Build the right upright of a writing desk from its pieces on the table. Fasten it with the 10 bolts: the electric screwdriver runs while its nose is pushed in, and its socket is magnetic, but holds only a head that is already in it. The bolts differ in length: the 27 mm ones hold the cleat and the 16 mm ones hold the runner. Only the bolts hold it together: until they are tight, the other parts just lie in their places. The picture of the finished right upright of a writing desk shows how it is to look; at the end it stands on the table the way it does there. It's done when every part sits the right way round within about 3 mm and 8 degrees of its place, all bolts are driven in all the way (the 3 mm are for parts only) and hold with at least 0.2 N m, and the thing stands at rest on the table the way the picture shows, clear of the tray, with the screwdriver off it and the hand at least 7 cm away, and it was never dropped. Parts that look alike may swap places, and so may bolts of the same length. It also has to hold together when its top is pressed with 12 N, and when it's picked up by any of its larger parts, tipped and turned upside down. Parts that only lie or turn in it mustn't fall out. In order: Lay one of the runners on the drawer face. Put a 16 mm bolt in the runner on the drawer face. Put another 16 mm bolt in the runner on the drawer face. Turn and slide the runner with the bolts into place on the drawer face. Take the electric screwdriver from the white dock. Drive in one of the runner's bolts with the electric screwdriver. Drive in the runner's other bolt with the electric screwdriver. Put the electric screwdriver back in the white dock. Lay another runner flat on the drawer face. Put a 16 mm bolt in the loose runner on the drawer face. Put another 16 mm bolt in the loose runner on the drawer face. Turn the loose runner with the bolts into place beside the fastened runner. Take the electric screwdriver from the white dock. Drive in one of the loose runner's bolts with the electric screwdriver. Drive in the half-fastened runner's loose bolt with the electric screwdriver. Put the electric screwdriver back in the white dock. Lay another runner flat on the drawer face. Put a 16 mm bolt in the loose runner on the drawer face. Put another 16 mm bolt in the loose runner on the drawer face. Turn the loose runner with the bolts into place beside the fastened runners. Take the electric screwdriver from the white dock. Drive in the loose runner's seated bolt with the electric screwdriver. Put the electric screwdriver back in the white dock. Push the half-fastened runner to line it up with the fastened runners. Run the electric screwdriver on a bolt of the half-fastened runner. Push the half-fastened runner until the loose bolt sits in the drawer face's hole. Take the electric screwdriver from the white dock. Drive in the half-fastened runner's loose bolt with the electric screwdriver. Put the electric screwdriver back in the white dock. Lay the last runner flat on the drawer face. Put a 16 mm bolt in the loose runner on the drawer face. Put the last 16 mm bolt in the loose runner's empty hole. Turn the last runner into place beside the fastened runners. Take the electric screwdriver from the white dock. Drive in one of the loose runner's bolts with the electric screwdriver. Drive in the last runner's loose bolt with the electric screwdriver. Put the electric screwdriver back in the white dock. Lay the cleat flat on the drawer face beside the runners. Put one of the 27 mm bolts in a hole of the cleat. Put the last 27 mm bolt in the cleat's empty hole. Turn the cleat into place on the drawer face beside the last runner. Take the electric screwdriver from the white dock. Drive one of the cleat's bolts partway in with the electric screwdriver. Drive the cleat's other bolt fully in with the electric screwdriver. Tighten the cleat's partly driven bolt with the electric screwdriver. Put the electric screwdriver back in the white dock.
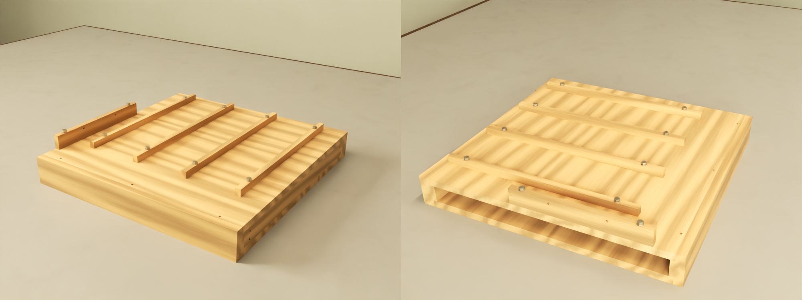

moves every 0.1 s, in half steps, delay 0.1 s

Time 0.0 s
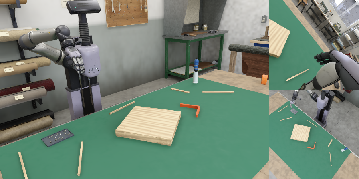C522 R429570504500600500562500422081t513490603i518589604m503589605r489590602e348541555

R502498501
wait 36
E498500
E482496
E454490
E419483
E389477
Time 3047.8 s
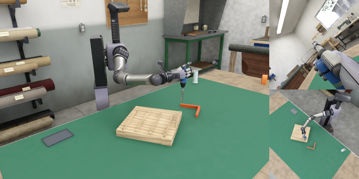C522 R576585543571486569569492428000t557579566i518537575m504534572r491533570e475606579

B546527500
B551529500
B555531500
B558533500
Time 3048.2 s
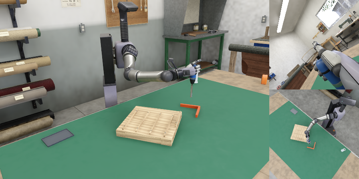C522 R594585557571486569569492428000t557579566i518537575m504534572r491533570e492606593

B559534500
B560534500
R499496503 B559534501
B557533501
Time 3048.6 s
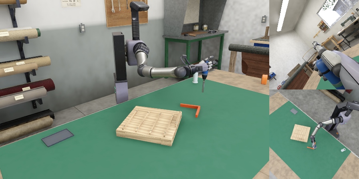C522 R618585575571486569569492428000t557579566i518537575m504534572r491533570e516606611

B554530500
B550528500
B545525500
B539522500
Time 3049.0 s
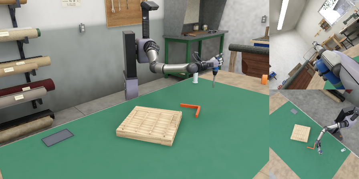C522 R640585592571486569569492428000t557579566i518537575m504534572r491533570e537606628

B531518500
B523513500
B515508500
B507504500
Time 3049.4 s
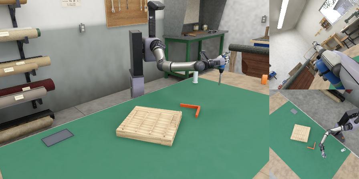C522 R653585602571486569569492428000t557579566i518537575m504534572r491533570e550606638

hold
hold
hold
hold
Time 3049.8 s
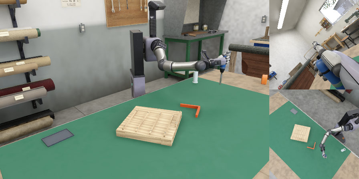C522 R654585603571486569569492428000t557579566i518537575m504534572r491533570e552606639

hold
hold
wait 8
R499496507
R495496522498494501500
